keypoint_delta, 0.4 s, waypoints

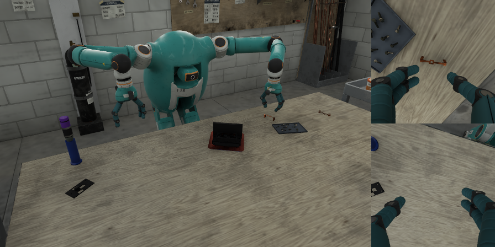R -248 480 951, 0 100 0, 74 0 67, 99, tips 0 -59 145, 12 58 147, -12 58 147. L 449 590 1271, 6 100 7, -75 0 66, 48, tips 0 33 146, 12 -32 146, -12 -32 147. Base. Camera 664, -1 47 88, 100 3 0

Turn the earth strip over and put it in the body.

R500500500497500497504500503t500500500i500500500m500500500 L503539500500501504504501495t500501500i500499501m500499500
